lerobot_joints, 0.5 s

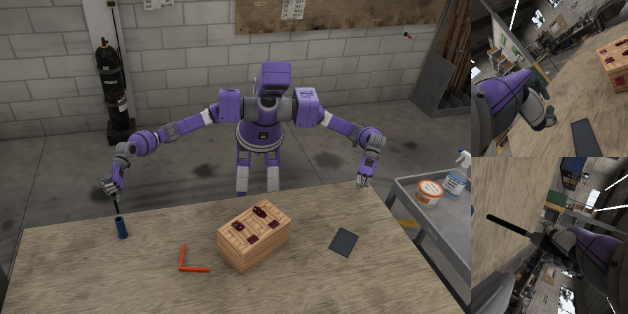R joints 49 67 11 66 74 -38 -100, 561 -717 311, 55 -77 -33, 80 60 -7, 0, tips 65 96 78, 21 30 73, 6 27 62, -11 24 57. L joints 28 66 25 112 86 -65 -12, 490 373 296, 31 -14 -94, -85 40 -34, 7, tips 17 -31 106, 18 -63 108, 7 -43 74, -10 -40 66. Torso joints 418. Base. Camera 1588 -211 1386, -76 3 -64, 1 100 3
{"right_j1.pos": 48.6, "right_j2.pos": 66.8, "right_j3.pos": 10.6, "right_j4.pos": 65.9, "right_j5.pos": 73.6, "right_j6.pos": -38.3, "right_j7.pos": -100.1, "right_grip.pos": 0, "right_thumb_x.pos": 64.9, "right_thumb_y.pos": 96.0, "right_thumb_z.pos": 78.1, "right_index_x.pos": 20.8, "right_index_y.pos": 30.0, "right_index_z.pos": 72.9, "right_middle_x.pos": 5.8, "right_middle_y.pos": 26.8, "right_middle_z.pos": 61.7, "right_ring_x.pos": -11.4, "right_ring_y.pos": 24.1, "right_ring_z.pos": 57.0, "left_j1.pos": 27.6, "left_j2.pos": 65.7, "left_j3.pos": 24.8, "left_j4.pos": 112.0, "left_j5.pos": 86.0, "left_j6.pos": -65.2, "left_j7.pos": -12.1, "left_grip.pos": 8, "left_thumb_x.pos": 17.3, "left_thumb_y.pos": -30.9, "left_thumb_z.pos": 106.4, "left_index_x.pos": 17.9, "left_index_y.pos": -63.0, "left_index_z.pos": 107.7, "left_middle_x.pos": 6.6, "left_middle_y.pos": -43.4, "left_middle_z.pos": 74.1, "left_ring_x.pos": -9.8, "left_ring_y.pos": -40.0, "left_ring_z.pos": 65.8, "t1.pos": 417.9, "forward.pos": 0.0, "left.pos": 0.0, "turn_left.pos": 0.0}

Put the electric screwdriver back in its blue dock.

{"right_j1.pos": 46.8, "right_j2.pos": 65.7, "right_j3.pos": 12.0, "right_j4.pos": 64.5, "right_j5.pos": 75.6, "right_j6.pos": -37.5, "right_j7.pos": -103.0, "right_grip.pos": 0, "right_thumb_x.pos": 64.6, "right_thumb_y.pos": 95.2, "right_thumb_z.pos": 80.2, "right_index_x.pos": 20.9, "right_index_y.pos": 29.9, "right_index_z.pos": 69.7, "right_middle_x.pos": 5.4, "right_middle_y.pos": 29.7, "right_middle_z.pos": 59.4, "right_ring_x.pos": -11.5, "right_ring_y.pos": 26.3, "right_ring_z.pos": 52.5, "left_j1.pos": 27.5, "left_j2.pos": 65.6, "left_j3.pos": 24.9, "left_j4.pos": 111.9, "left_j5.pos": 86.0, "left_j6.pos": -65.2, "left_j7.pos": -12.2, "left_grip.pos": 8, "left_thumb_x.pos": 17.4, "left_thumb_y.pos": -30.6, "left_thumb_z.pos": 106.1, "left_index_x.pos": 18.0, "left_index_y.pos": -62.8, "left_index_z.pos": 107.7, "left_middle_x.pos": 6.5, "left_middle_y.pos": -43.5, "left_middle_z.pos": 73.6, "left_ring_x.pos": -9.8, "left_ring_y.pos": -40.0, "left_ring_z.pos": 65.3, "t1.pos": 418.0, "forward.pos": 0.0, "left.pos": -0.2, "turn_left.pos": 0.0}
